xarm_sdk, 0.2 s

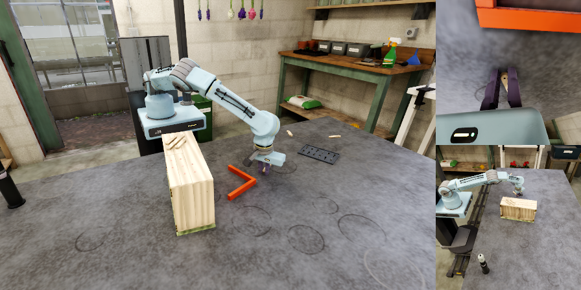R 671 248 13, -2 3 -100, -83 -56 0, 14. Base. Camera 1272 -188 521, -81 34 -48, 40 91 -2
arm.set_servo_cartesian([671.0, 247.8, 12.7, -179.9, 2.3, -55.7])
arm.set_gripper_position(164)
base.move(0.0, 0.0, 0.0)

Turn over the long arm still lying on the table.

arm.set_servo_cartesian([670.9, 247.7, 12.9, -179.9, 2.3, -55.7])
arm.set_gripper_position(341)
